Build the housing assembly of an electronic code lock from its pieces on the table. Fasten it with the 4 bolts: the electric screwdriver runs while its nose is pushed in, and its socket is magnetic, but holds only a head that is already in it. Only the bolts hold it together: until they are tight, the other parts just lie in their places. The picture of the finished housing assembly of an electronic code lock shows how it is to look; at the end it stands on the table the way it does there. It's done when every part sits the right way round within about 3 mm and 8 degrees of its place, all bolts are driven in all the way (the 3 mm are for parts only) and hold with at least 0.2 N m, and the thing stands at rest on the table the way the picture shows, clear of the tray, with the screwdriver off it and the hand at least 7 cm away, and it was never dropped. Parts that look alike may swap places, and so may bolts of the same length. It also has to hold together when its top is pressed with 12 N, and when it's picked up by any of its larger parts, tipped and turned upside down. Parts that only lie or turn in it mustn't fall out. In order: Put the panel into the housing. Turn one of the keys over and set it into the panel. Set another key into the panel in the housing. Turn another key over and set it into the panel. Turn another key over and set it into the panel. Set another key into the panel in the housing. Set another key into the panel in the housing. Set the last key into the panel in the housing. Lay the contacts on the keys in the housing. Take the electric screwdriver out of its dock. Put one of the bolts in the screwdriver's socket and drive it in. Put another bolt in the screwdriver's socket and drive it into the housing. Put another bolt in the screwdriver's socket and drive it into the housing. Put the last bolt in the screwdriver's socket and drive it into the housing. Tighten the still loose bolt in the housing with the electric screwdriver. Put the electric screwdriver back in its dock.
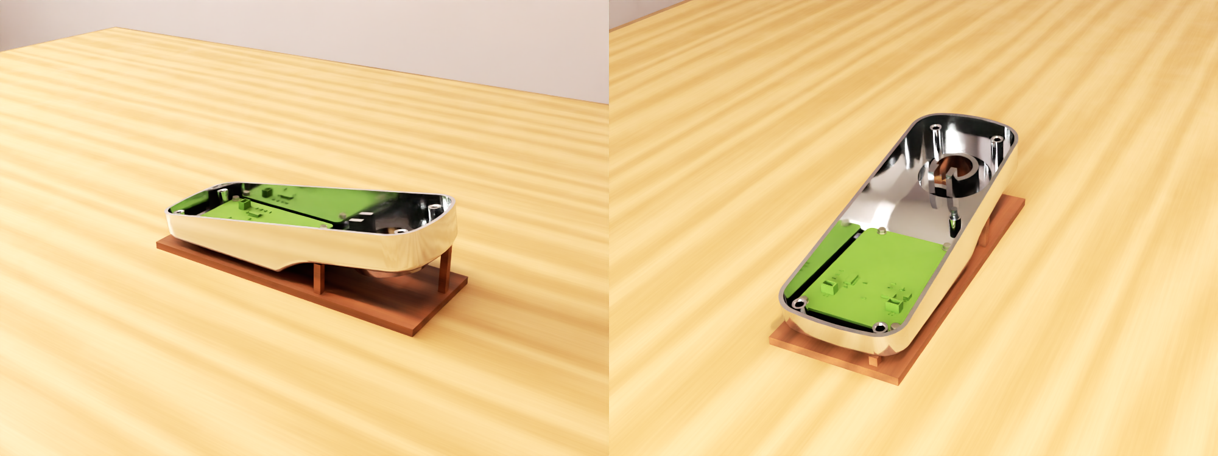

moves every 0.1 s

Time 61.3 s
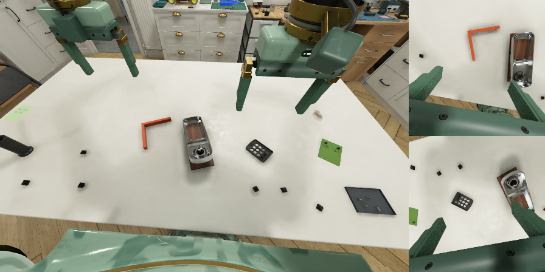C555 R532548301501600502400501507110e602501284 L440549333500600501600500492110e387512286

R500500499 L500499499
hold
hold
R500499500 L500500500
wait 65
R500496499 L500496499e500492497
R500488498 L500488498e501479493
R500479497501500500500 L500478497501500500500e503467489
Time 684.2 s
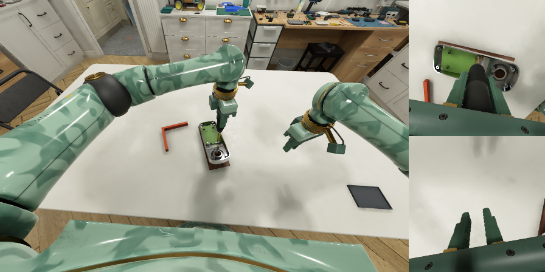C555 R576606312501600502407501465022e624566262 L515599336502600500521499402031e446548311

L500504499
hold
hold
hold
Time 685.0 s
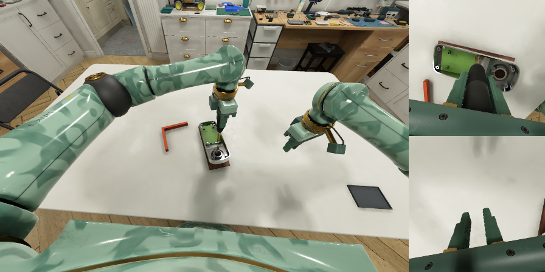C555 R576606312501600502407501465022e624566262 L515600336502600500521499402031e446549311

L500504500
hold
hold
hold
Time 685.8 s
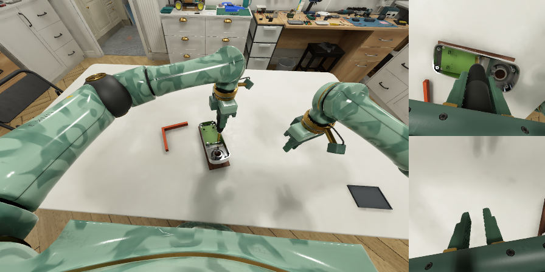C555 R576606312501600502407501465022e624566262 L515600336502600499521499402031e446549311

L500504500
hold
hold
hold
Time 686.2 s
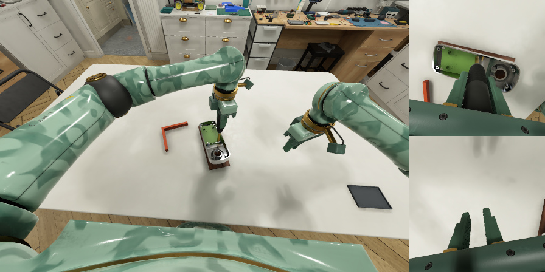C555 R576606312501600502407501465022e624566262 L515600336502600499521499402031e446549311

hold
L500503499
hold
hold
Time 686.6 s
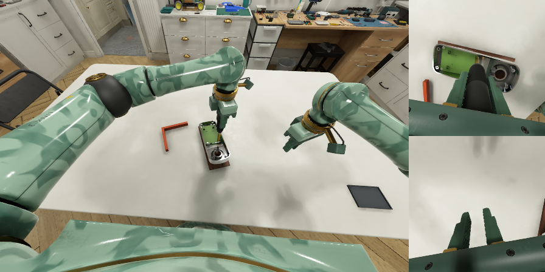C555 R576606312501600502407501465022e624566262 L515600336502600500521499402031e446549311

hold
hold
hold
hold
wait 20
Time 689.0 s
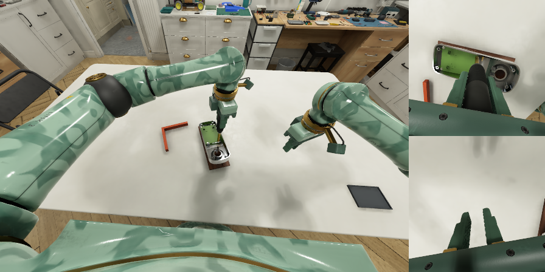C555 R576606312501600502407501465022e624566262 L515600336502600500521499402031e446549311

hold
hold
hold
hold
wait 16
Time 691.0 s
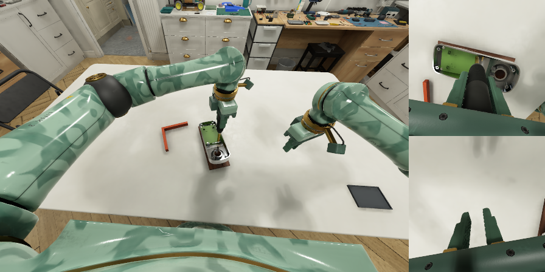C555 R576606312501600502407501465022e624566262 L515600336502600500521499402031e446549311

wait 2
L500501500
L501497500
L501490500
L501481499
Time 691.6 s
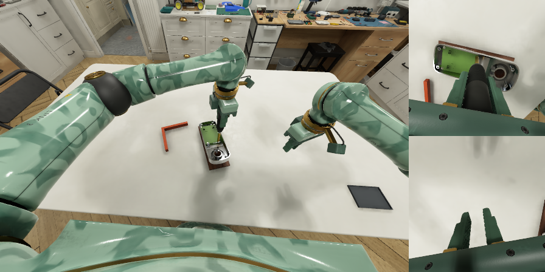C555 R576606312501600502407501465022e624566262 L515598335502600500521499402031e446548311

L501467499
L499457498
L495452497
L488453496
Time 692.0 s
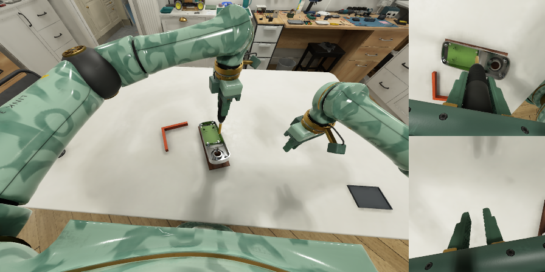C555 R576606312501600502407501465022e624566262 L514580335502600500521500402031e445537312

L479472494
L470501493
L472525494500500500500e472522500
L481536496
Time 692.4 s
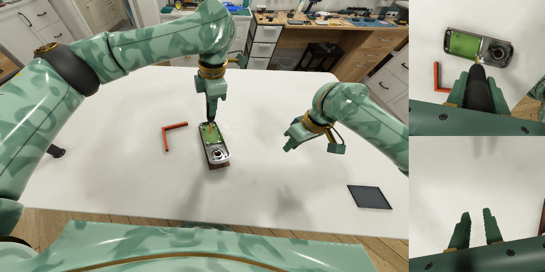C555 R576606312501600502407501464022e624566262 L504583332503600501521500402031e435535312

L491535498
L498527498
L500517499
L500511499
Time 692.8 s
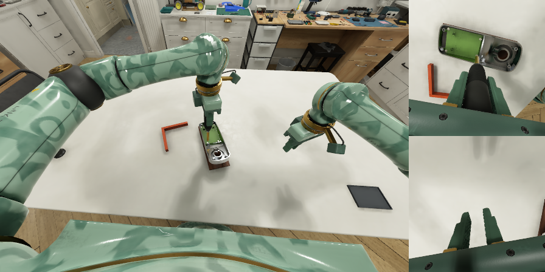C555 R576606312501600502407501465022e624566262 L503593332502600500521500402031e432544312

L500507499
L500504499
hold
hold
L500499500
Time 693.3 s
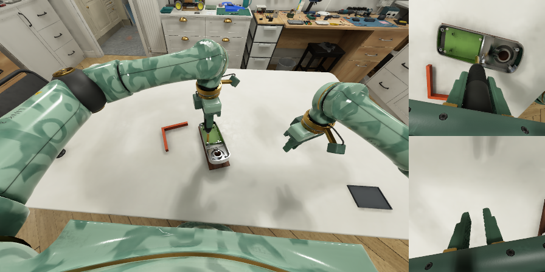C555 R576606312501600502407501465022e624566262 L503595332502600500521500402031e432546312

hold
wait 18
L499500499
L499502499
L499503500
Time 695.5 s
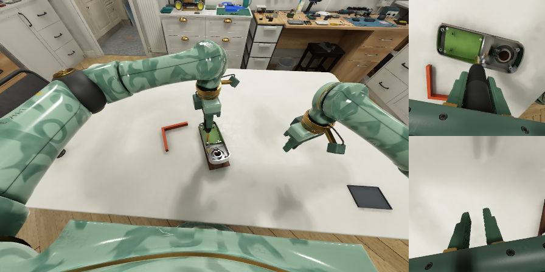C555 R576606312501600502407501465022e624566262 L503596332502600500521500402031e432547311

L499503500
L499503500
L500502500
L500502500
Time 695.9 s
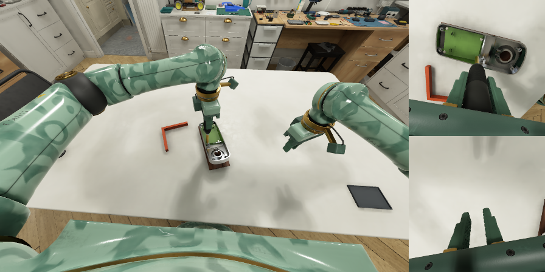C555 R576606312501600502407501465022e624566262 L502598332502600500521500402031e432548311

L500502499
L500502499
L500502499
L500503499
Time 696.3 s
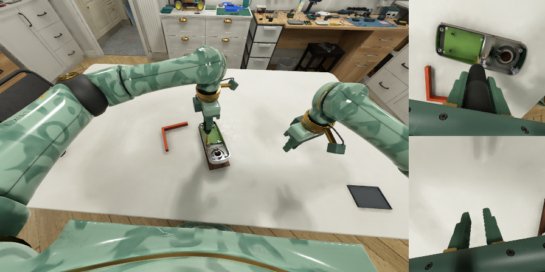C555 R576606312501600502407501465022e624566262 L502598333502600500521500402031e432548311

hold
L500503500
L500504500
hold
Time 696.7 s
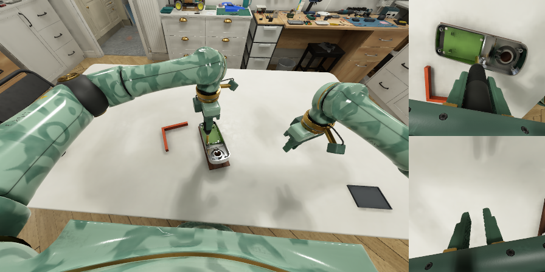C555 R576606312501600502407501465022e624566262 L502599333502600500521500402031e432549311

hold
L499503500
L499504500501500501500
hold
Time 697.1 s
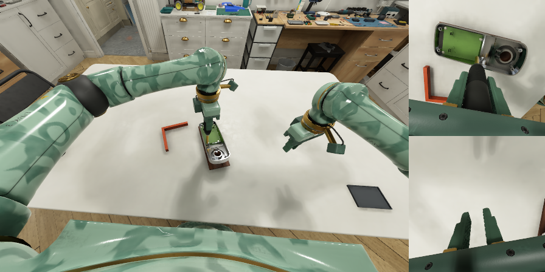C555 R576606312501600502407501465022e624566262 L502599333502600500521499402031e433549311

hold
hold
hold
hold
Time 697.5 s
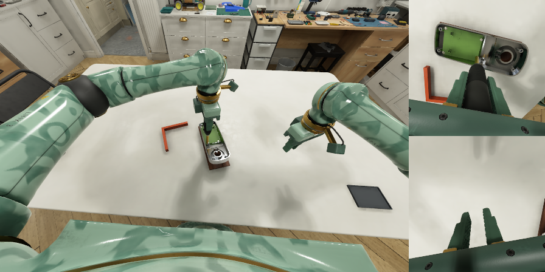C555 R576606312501600502407501465022e624566262 L502600332502600500521500402031e433549311

hold
L500503500
hold
hold
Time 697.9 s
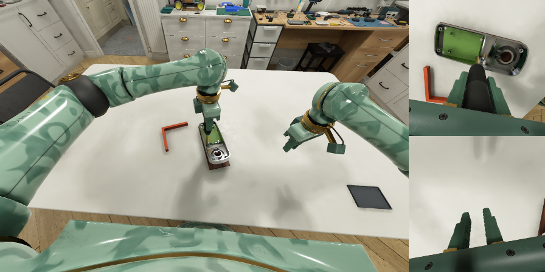C555 R576606312501600502407501465022e624566262 L503600333502600500521500402031e433549311

L500503500
hold
hold
L499503500
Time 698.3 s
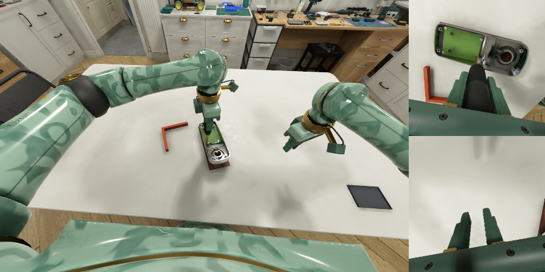C555 R576606312501600502407501465022e624566262 L503600333502600500521500402031e433549311

hold
hold
L500503500
hold
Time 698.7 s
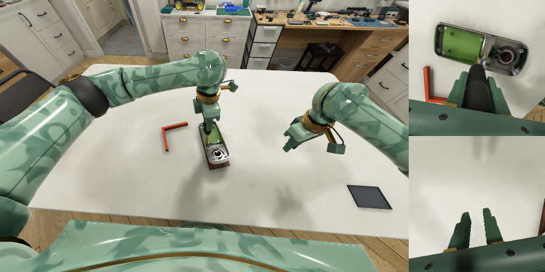C555 R576606312501600502407501465022e624566262 L502600333502600500521500402031e433549311

hold
hold
hold
hold
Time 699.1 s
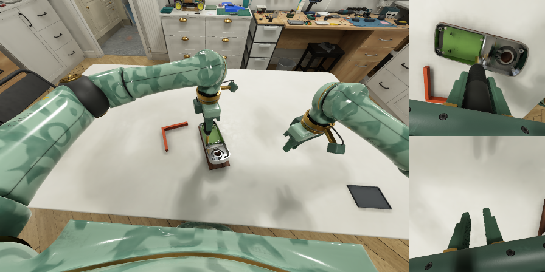C555 R576606312501600502407501465022e624566262 L502600333502600500521500402031e433549311

hold
hold
hold
hold
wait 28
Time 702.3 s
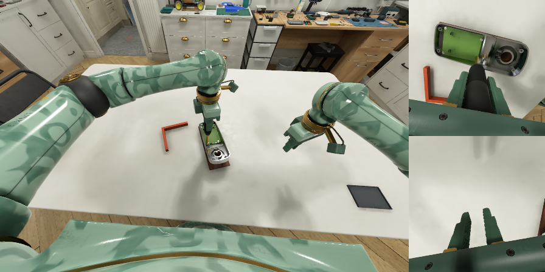C555 R576606312501600502407501465022e624566262 L502600332502600500521500402031e433549311

hold
hold
hold
hold
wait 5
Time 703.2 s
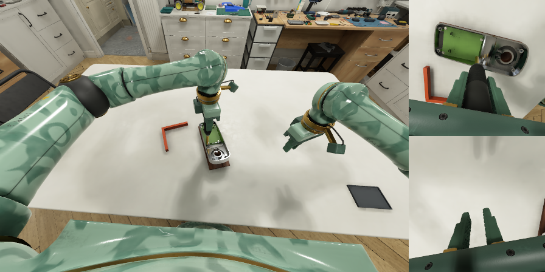C555 R576606312501600502407501465022e624566262 L502600332502600500521500402031e433549311

hold
hold
hold
hold
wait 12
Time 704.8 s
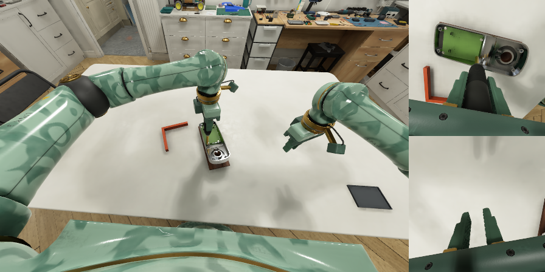C555 R576606312501600502407501465022e624566262 L502600332502600500521500402031e433549311

hold
hold
hold
hold
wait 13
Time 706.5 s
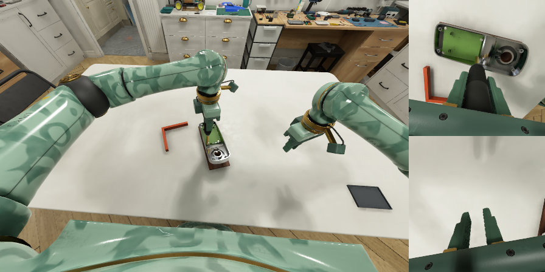C555 R576606312501600502407501465022e624566262 L502600332502600500521500402031e433549311

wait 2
L499500500
L499496500
L499486500
L499474500
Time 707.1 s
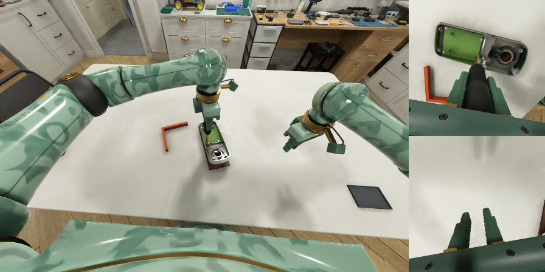C555 R576606312501600502407501465022e624566262 L502598332502600500521500402031e432548311

L497460499
L493452498e495469502
L482451498
L468457497
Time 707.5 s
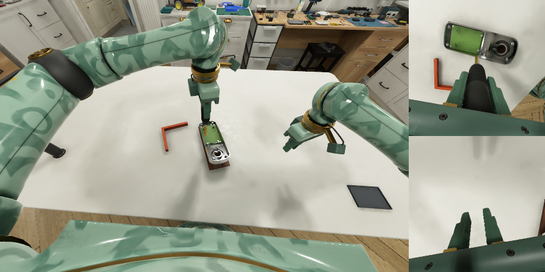C555 R576606312501600502407501465022e624566262 L499580332502600501521500402031e429536312

L456466497
L449474497
L446481497
L446487496e454496482
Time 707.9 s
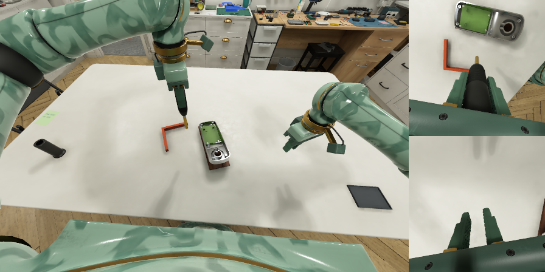C555 R576606312501600502407501465022e624566262 L479569331502600501521500402031e411528307

L446490496
L447492497
L446493496
L444495494
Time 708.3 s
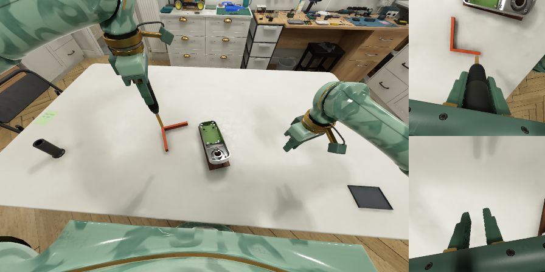C555 R576606312501600502407501465022e624566262 L457566329502600501521500402031e393527297

L443497494
L444497495
L445498495
L445499495
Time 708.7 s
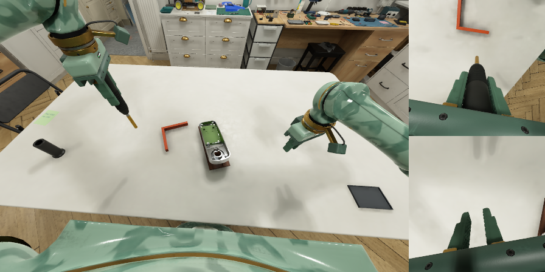C555 R576606312501600502407501465022e624566262 L434565326502600501521500402031e379529282

L443500495
L442500496
L442501496
L443502497
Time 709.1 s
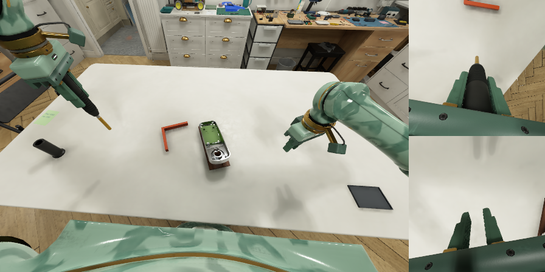C555 R576606312501600502407501465022e624566262 L411565324502600501521500402031e369531268

L444503497
L444504496
L444506495
L445507495500500501500
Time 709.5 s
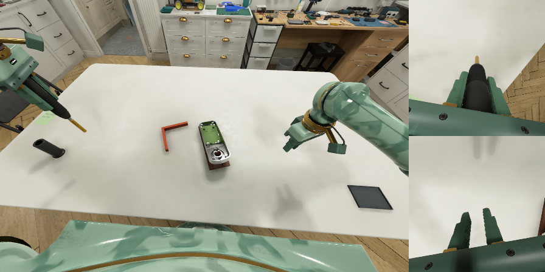C555 R576606312501600502407501465022e624566262 L388567323503600501521500402031e365533257

L445508496
L444506496
L444505496
L445506496
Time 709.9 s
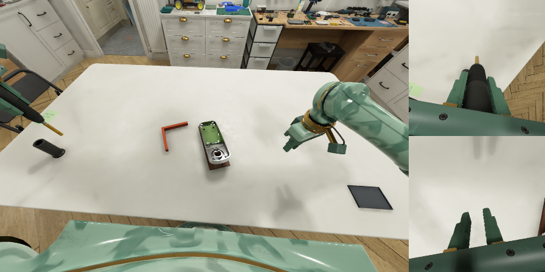C555 R576606312501600502407501465022e624566262 L365571321502600500521500402031e363533251

L447506496
L448507496
L455506497
L465505498
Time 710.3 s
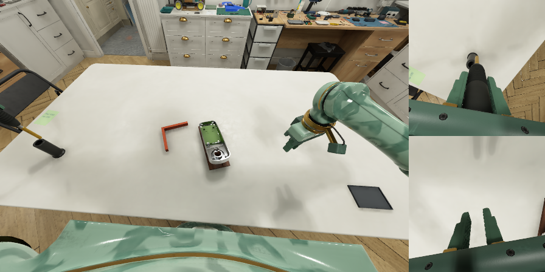C555 R576606312501600502407501465022e624566262 L344574319503600500521500402031e364534251

L477504498
L485503499
L492502500
L497502501
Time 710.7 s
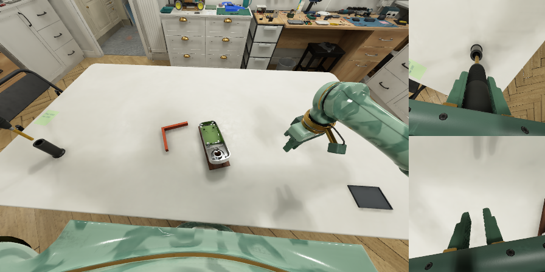C555 R576606312501600502407501465022e624566262 L337576319502600501521500402031e364534253

L500502500
hold
hold
hold
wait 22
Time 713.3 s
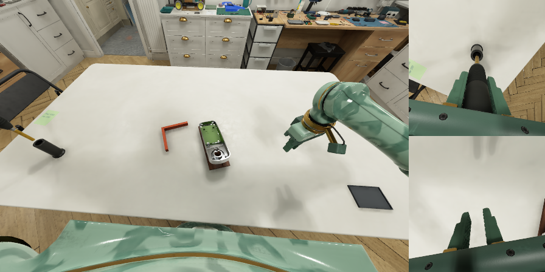C555 R576606312501600502407501465022e624566262 L336577319502600501521500402031e364534253

L500502500
L499508500
L499516499
L499523499
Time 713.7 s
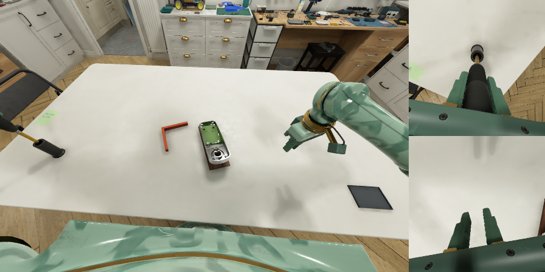C555 R576606312501600502407501465022e624566262 L336582319502600500521500402031e364535253

L500527499
L501528499
L501527499
L500526499
